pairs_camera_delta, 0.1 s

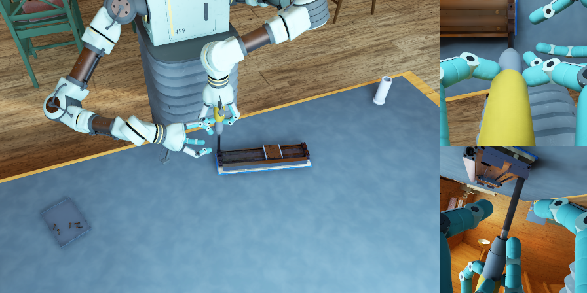R -47 -17 1240, 86 13 50, -18 -83 53, 50, tips 0 -33 147, 29 16 146, -28 16 147. L -8 -83 1190, -1 67 74, -81 43 -40, 25, tips 0 18 130, 23 -10 132, -17 -7 131. Base. Camera 986, 0 -68 -73

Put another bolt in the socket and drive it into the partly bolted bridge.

R: position x=+0 y=+0 z=+0 grip=+1 thumb thumb_x=+0 thumb_y=+0 thumb_z=+0 index index_x=+0 index_y=+0 index_z=+0 middle middle_x=+0 middle_y=+0 middle_z=+0 | L: position x=+2 y=+2 z=+0 rotation rx=-0.4 ry=+0.3 rz=-0.4 grip=+2 thumb thumb_x=+0 thumb_y=+2 thumb_z=+0 index index_x=+2 index_y=+0 index_z=+0 middle middle_x=-1 middle_y=-2 middle_z=+0 | base forward=+0 left=+0 turn_left=+0.0
